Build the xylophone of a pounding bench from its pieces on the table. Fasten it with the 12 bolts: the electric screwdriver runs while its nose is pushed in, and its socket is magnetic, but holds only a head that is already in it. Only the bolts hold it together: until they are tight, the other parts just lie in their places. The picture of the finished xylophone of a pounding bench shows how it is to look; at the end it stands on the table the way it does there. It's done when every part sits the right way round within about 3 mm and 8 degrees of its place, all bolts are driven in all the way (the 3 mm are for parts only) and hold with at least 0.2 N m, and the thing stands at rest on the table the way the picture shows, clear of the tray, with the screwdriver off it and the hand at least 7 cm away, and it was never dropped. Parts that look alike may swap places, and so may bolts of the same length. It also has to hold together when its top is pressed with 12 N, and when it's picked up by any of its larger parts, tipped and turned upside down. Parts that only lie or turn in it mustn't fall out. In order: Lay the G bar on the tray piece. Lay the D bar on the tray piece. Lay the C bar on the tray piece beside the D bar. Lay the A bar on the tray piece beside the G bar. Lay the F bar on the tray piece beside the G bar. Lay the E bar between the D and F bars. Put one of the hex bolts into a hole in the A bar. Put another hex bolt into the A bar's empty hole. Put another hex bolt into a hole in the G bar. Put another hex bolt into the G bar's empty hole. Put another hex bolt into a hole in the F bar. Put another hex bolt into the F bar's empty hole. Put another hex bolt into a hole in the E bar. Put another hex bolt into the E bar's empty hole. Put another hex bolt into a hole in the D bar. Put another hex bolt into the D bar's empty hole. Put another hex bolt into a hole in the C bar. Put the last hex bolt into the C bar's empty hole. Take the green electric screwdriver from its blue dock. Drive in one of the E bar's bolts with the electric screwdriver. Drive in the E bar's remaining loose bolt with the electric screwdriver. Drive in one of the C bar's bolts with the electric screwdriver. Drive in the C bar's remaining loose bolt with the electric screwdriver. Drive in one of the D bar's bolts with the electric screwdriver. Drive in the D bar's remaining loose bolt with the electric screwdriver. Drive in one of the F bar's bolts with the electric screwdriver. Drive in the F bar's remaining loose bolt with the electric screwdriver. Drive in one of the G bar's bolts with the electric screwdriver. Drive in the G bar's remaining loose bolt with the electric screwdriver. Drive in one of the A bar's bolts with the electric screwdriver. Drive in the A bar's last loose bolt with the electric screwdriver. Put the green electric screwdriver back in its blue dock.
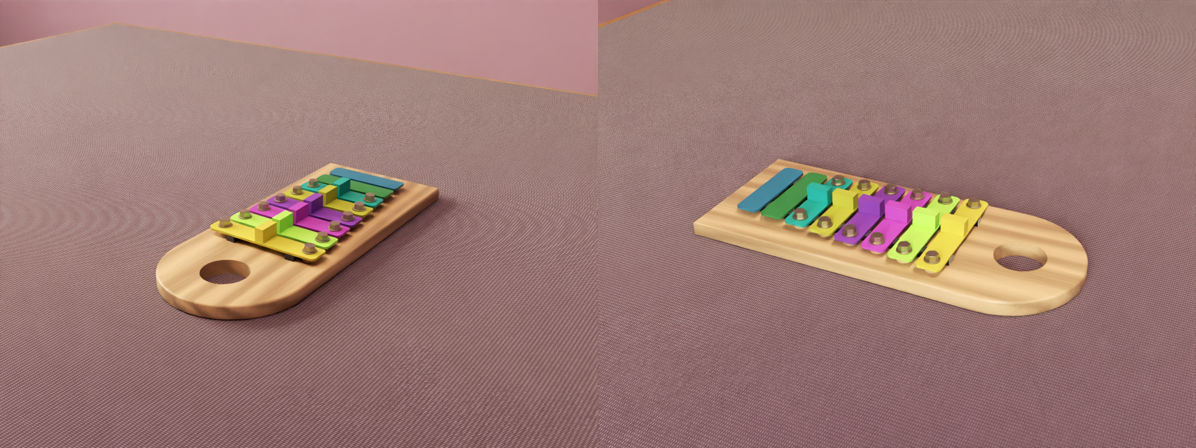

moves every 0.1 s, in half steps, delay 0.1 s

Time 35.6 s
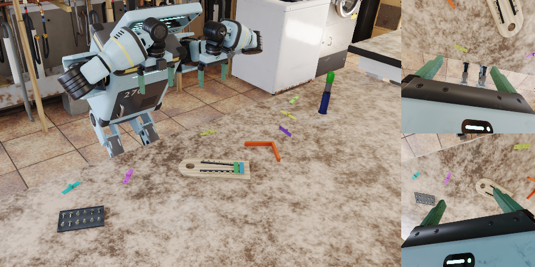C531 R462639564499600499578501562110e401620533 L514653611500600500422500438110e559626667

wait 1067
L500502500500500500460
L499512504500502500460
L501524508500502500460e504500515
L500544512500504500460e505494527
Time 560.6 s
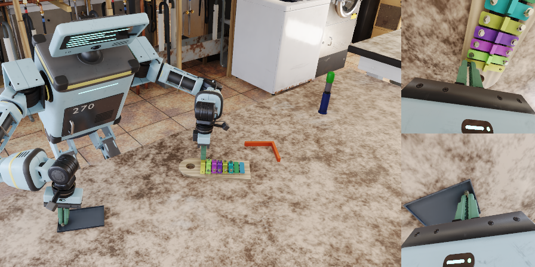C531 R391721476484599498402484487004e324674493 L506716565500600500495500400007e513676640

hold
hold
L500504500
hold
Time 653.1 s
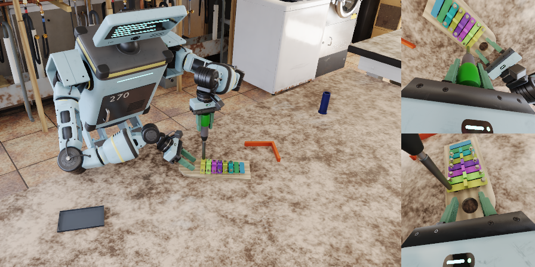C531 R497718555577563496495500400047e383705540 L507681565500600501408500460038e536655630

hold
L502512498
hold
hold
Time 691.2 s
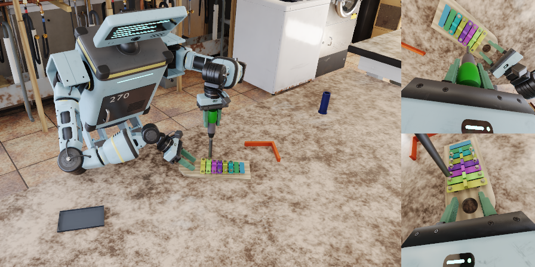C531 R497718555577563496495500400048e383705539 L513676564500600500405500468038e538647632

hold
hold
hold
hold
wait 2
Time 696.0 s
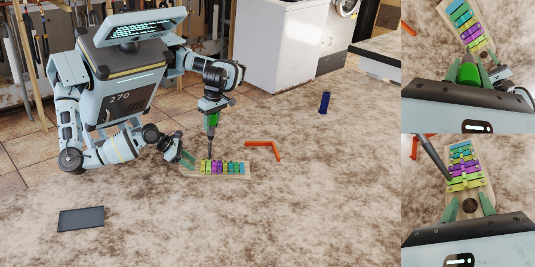C531 R497718555577563496495500400048e383705539 L513679564498600501429499430038e538650632

L500500500500462498500
L498498500500462498500
L500498498500462500500
L500498498500466500500
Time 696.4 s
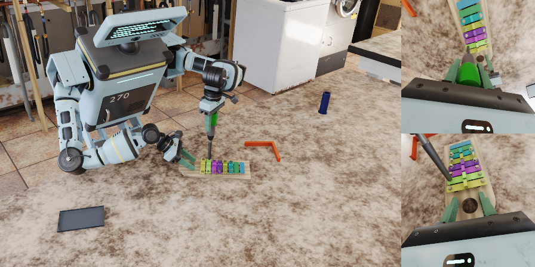C531 R497718555577563496495500400048e383705539 L513679564499600501453500412038e538651632

L500498498500482500500
hold
hold
L500498500
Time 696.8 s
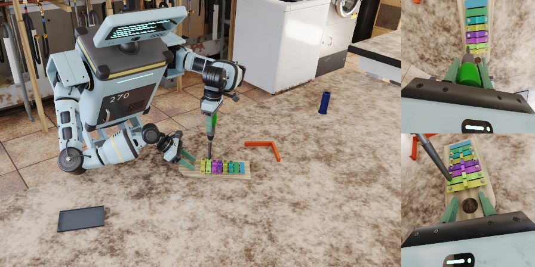C531 R497718555577563496495500400048e383705539 L513679564499600501463500407038e538651632

Le486542487
hold
hold
hold
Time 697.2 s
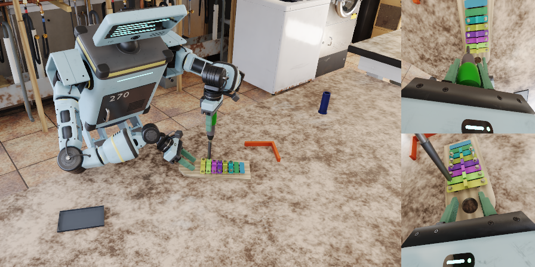C531 R498718555577563496495500400048e383704540 L513679564499600501463500407038e536656630

L500502500
L498506502498498498500
L498510502
L498514502
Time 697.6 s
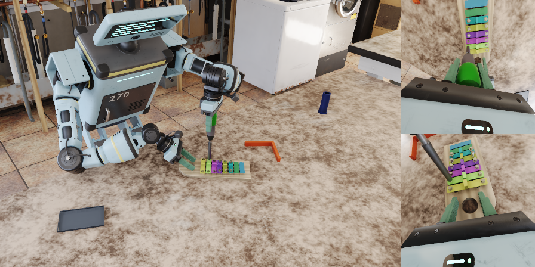C531 R497718555577563496495500400047e383704540 L512680564500600500464500407038e536656630

L500514500
hold
L502512498
hold
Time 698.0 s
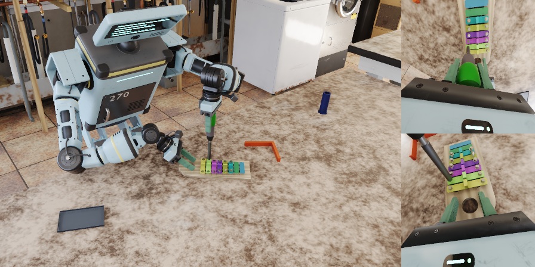C531 R497718555577563496495500400047e383704540 L512681564500600500464500407038e536657631

L500512500
L500512500
hold
hold
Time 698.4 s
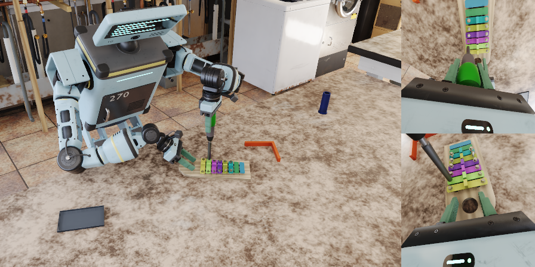C531 R497718555577563496495500400047e383704540 L512681564500600500464500407038e536657631

L500512498
hold
L500512500
L502512500
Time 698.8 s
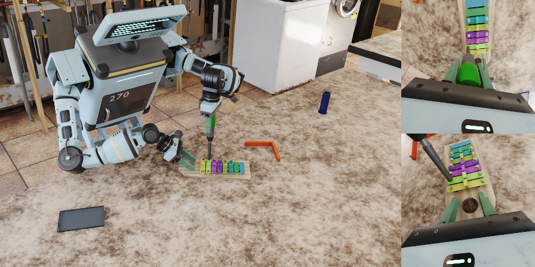C531 R497718555577563496495500400048e383704540 L512681564500600500464500407038e536657631

hold
L502512498
L500514498
hold
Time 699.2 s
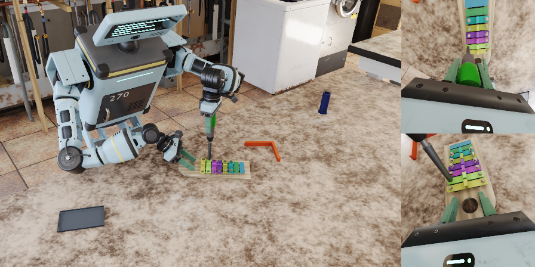C531 R497718555577563496495500400047e383704540 L512681564500600500464500407038e536657631

hold
hold
L502514500
hold
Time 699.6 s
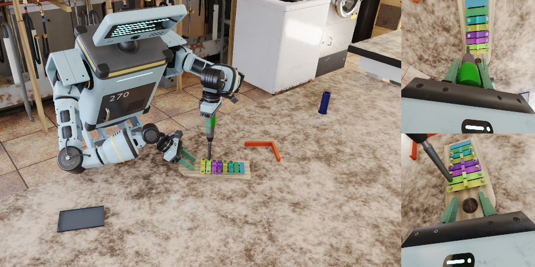C531 R497718555577563496495500400047e383704540 L512682564500600500464500407038e536658631

hold
hold
hold
hold
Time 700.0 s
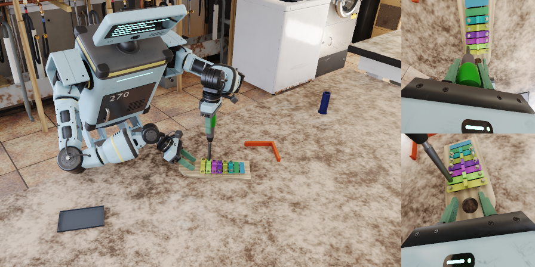C531 R497718555577563496495500400048e383704540 L512682564500600500464500407038e536658631

L500512500
hold
hold
Le496518499
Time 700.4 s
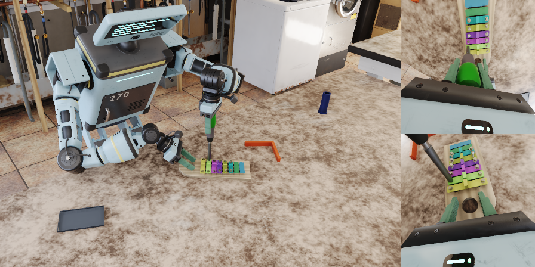C531 R497718555577563496495500400047e383704540 L512682564500600500464500407038e536658631

hold
hold
hold
hold
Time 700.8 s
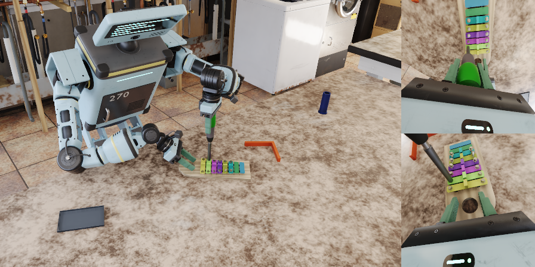C531 R497718555577563496495500400047e383704540 L512682564500600500464500407038e536659630

hold
hold
hold
hold
